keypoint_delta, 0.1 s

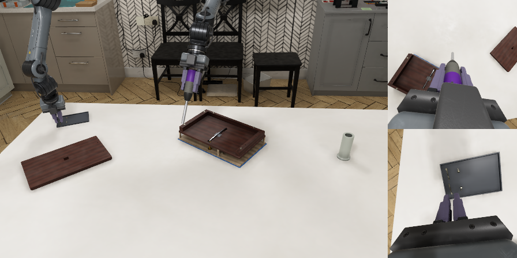R -659 769 1327, -9 96 28, 96 0 29, 11. L -42 542 1122, -23 83 -51, -93 -4 35, 35. Base. Camera 812, -3 54 84, 100 5 0

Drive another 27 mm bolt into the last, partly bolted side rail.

R497504510495500499503500501 L500499500509501497491500504 B500500500
